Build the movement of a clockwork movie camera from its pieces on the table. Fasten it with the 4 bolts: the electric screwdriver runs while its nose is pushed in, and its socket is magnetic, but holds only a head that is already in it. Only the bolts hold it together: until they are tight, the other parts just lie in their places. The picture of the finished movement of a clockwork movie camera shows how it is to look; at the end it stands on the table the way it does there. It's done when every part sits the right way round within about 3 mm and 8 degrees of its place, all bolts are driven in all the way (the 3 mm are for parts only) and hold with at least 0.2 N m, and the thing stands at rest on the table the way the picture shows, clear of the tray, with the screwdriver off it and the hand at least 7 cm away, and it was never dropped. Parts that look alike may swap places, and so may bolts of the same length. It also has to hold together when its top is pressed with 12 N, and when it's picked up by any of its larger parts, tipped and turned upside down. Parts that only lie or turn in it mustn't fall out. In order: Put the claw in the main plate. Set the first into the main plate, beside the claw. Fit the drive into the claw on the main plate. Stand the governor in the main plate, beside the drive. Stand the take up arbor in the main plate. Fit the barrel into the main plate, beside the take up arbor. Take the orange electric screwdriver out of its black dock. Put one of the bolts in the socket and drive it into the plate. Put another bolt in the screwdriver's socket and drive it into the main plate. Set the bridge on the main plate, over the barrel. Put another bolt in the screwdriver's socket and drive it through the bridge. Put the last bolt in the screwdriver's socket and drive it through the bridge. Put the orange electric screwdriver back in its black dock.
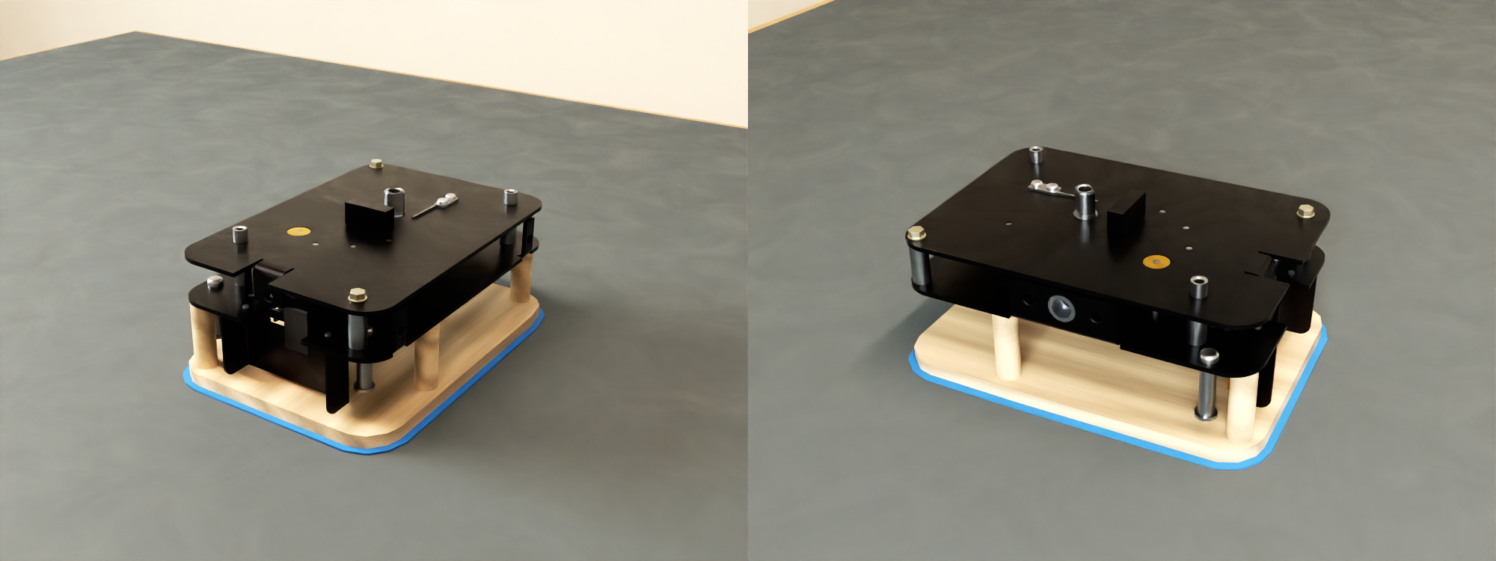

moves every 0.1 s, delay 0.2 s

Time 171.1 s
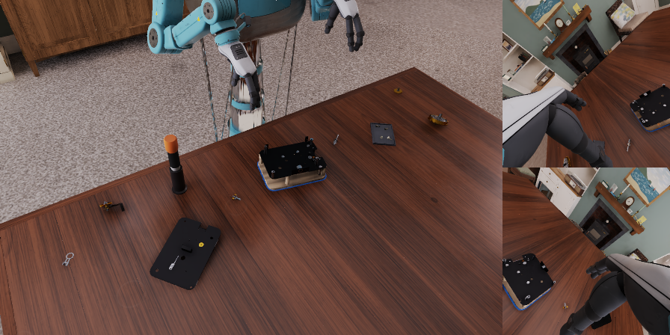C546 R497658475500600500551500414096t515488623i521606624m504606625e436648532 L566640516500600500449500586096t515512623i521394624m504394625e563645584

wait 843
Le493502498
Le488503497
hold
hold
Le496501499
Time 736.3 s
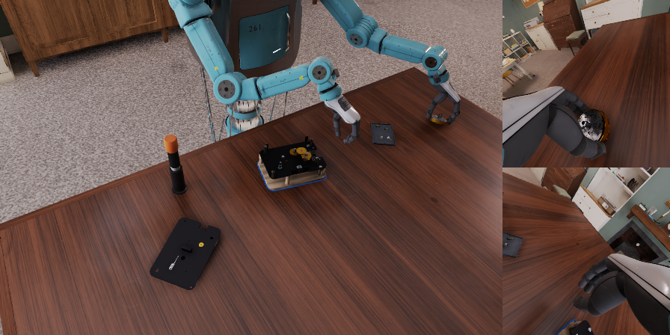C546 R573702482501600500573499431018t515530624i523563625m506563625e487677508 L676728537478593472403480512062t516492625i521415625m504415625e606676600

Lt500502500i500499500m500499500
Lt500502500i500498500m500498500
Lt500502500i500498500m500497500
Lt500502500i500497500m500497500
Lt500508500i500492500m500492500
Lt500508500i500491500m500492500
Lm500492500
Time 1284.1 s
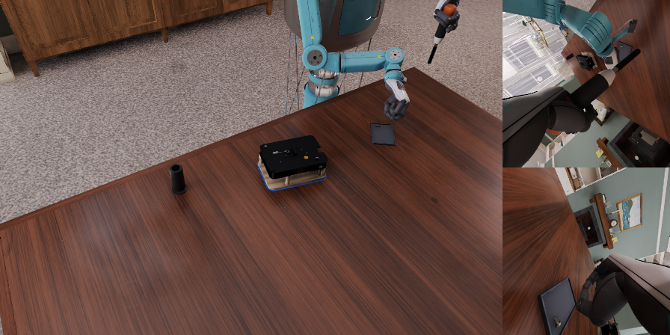C546 R624720525464581454537467413000t518538606i519551608m506545564e559690577 L662646546531528409594478525000t537435601i520466573m505466572e711646646

R498497510493488511500 L462503482500508500500
R498497510493488511500i501497498 L463504482500508500500
R498498510493489512500 L463504482500508500500
R499498509494489512500 L462504482500508500500
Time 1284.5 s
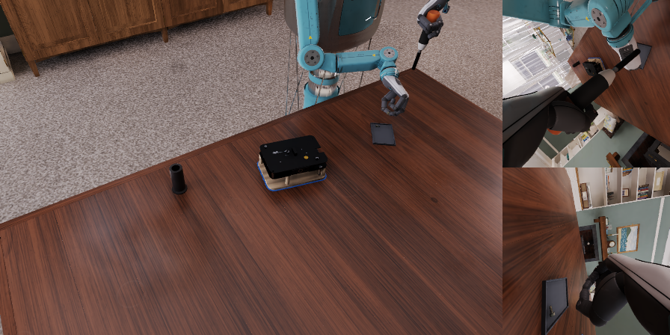C546 R623719529460568439558467425000t518538606i519551608m506545564e555690576 L644648538520528406597478514000t537435601i520466573m505466572e703647635

R499497509494488511500 L463503484500508499500
R499497510493488511500 L467503486500507499500
R499498510493488512500 L477501490500505500500
R499497510493488512500 L486501494501503500500t496495497
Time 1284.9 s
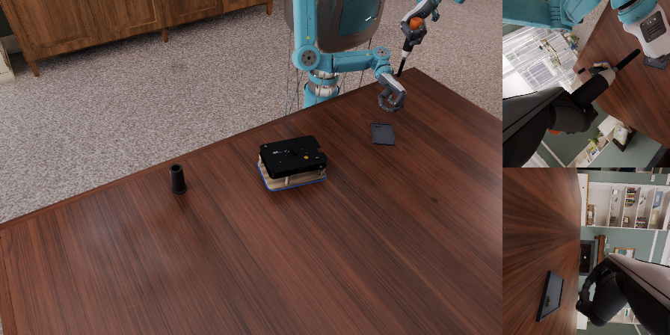C546 R623717532461555426575472440000t518538606i520551608m506545564e550689575 L628650530509527404597477503000t537435601i520466573m505466572e693645625

R499497510493488511500 L493500498
R498498510494488511500
R498498509494488512500 Li502487482
R498498509493488512500
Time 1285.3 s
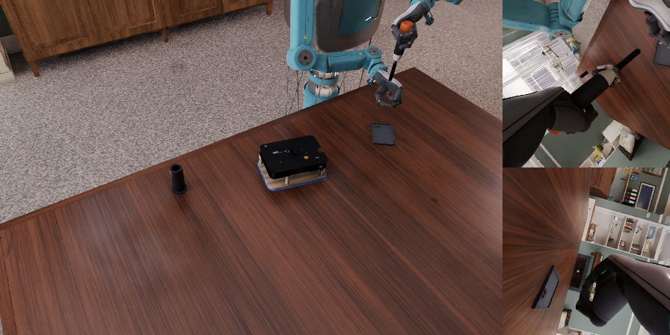C546 R622715536468540414589481458000t518538606i520551608m506545564e546688573 L622651528506527404597477499000t537435601i520466573m505466572e691645623

R498498509493488511500e491493491
R498498508494490510500
R499498506496492508500
R499499504497494505500t500503499
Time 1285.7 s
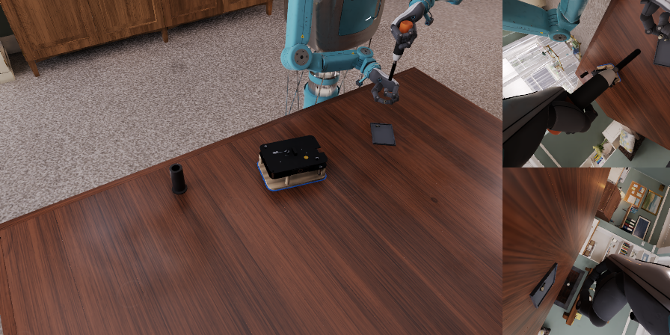C546 R622714540478526406597494476000t518538606i520551608m506545564e541686570 L622651528505527404597477499000t536435601i519466573m505466572e691645623

hold
hold
hold
R500500500500500501500
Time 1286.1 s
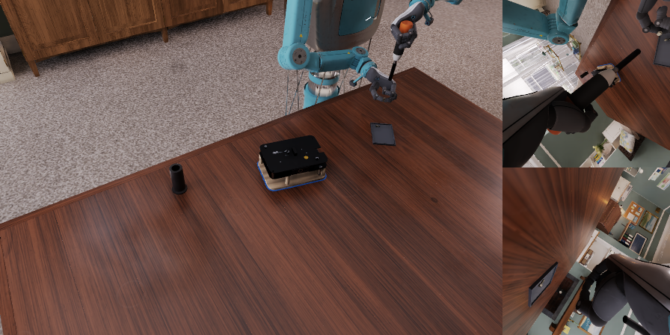C546 R622713541484521404599499483000t518538606i520551608m506545564e540685569 L622651528505527404597477499000t536435601i519466573m505466572e691645623

hold
Lt498494497
hold
hold
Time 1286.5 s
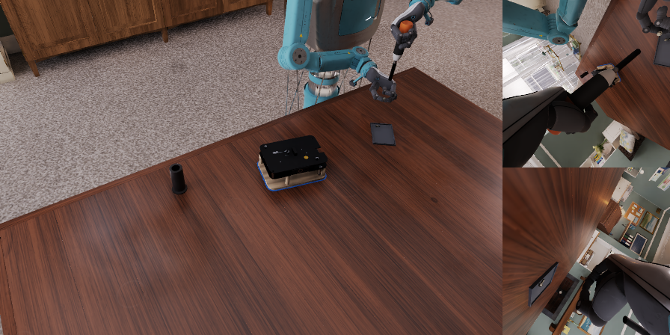C546 R622713541483521404599500483000t518538606i520551608m506545564e540685569 L622651528505527404597477499000t537435602i520466573m505466572e691645623

Li503487483
hold
hold
hold
hold
hold
hold
hold
hold
hold
hold
hold
hold
hold
Li502488482
hold
hold
hold
hold
hold
Li503488482
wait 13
Li502488482
hold
hold
Lt497494497
hold
hold
hold
hold
hold
Rt501503499
hold
Lt496494496
hold
hold
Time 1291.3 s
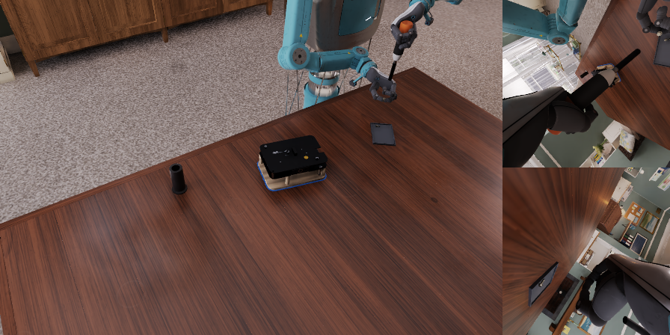C546 R622713541483521404599500483000t518538606i520551608m506545564e540685569 L622651528505527404597477499000t537435602i519466573m505466572e691645623

Lt497494496
hold
R500500500500501500500 L501501500500499500500
R500500500500503499500 L502506501500495500500i503488482
R501500500500505499500 L503512502501491499500
R501499500500507499500 L505518502501486500500
R500499500500507500500 L506521502501483500500
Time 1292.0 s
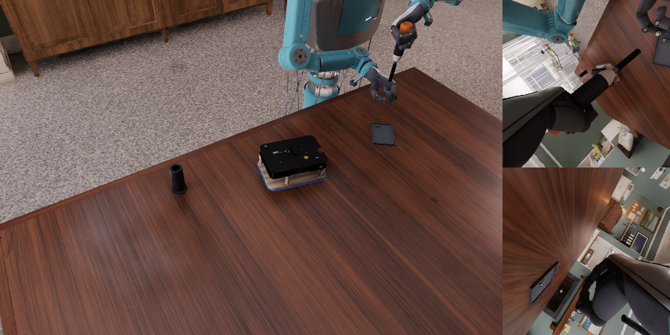C546 R622714541481521404598499480000t518538606i520551608m506545564e542686570 L623653528510527404597477504000t536434601i519466573m505466572e690648623

R501500500500505500500 L506522502501482500500
R500500500500504500500 L506520502500484500500t497495497
R500500500 L504517502500489500500
L502514501501493500500m501491481
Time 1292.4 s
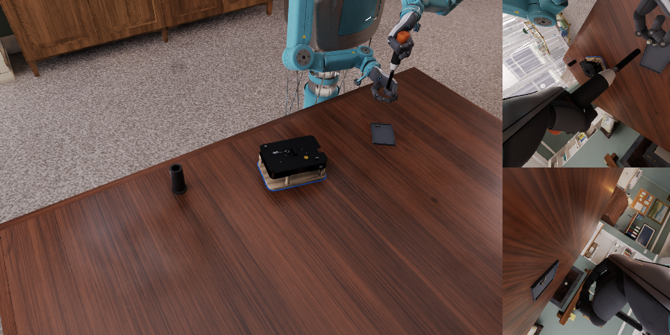C546 R622713541472522406596498471000t518538606i520551608m506545564e545687572 L627662529533528410593476527000t536434601i519466573m505466572e683659625

L500511500
L500509501t497495498
L500504501500500500500
hold
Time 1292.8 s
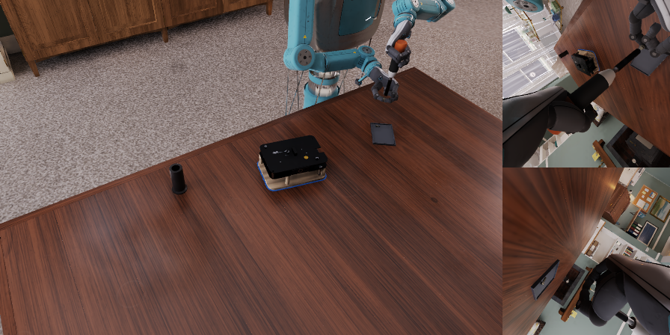C546 R622713541471521407595499470000t518538606i520551608m506545564e545688572 L628668529541527413591476535000t536435601i519466573m506466572e681663626

hold
hold
Re490515528
hold
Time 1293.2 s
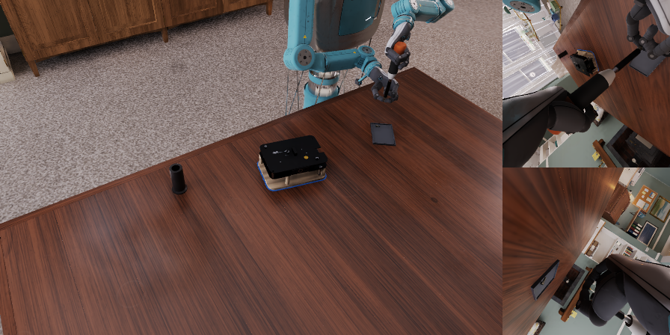C546 R622713541471521407595499470000t518538606i520551608m506545564e545688572 L628668529541527413591476535000t537435602i519466573m506466572e681664626

Lt498494496
R500499500
hold
hold
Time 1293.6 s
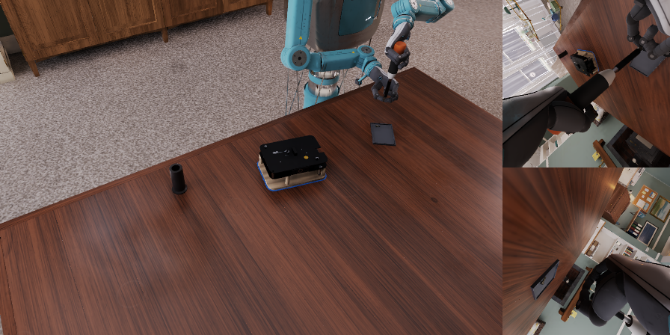C546 R622713541471521407595499470000t518538606i520551608m506545564e543691579 L628668529541527413591476535000t537435602i520466573m506466572e681664626

hold
hold
hold
hold
hold
Lt497494497
hold
hold
hold
hold
Li502488481
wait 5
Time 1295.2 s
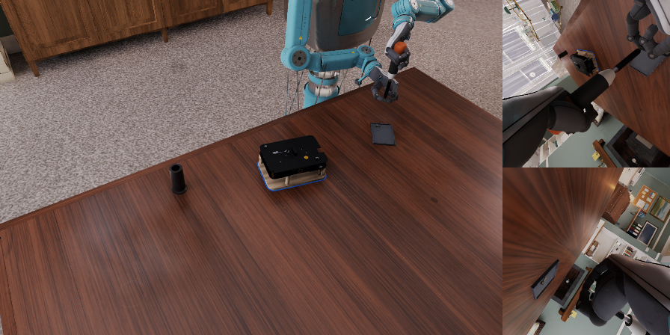C546 R622713541471521407595499470000t518538606i520551608m506545564e543691579 L628668529541527413591476535000t536435602i519466573m505466572e681664626

Li502488482
hold
hold
Lm500491480
hold
hold
Lt496494497
hold
hold
Lt497494496
Rt500503499 Li503488482m501491480
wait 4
Rt500503498
R500499500
R501498500
R501498500499500500500 Lm502491481
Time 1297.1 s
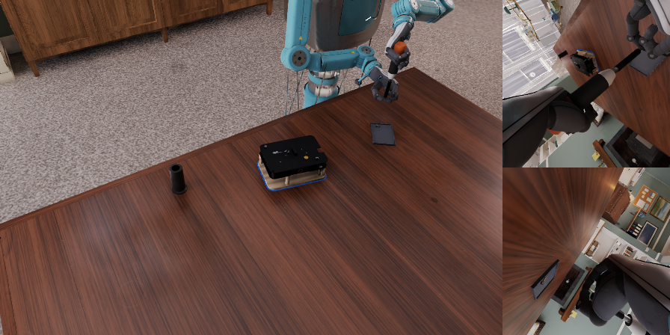C546 R622713541471521407595499470000t518538606i520551608m506545564e543691579 L628668529541527413591476535000t536435602i519466573m505466572e681664626

R501498500
R500498500
R500498501
R500498500
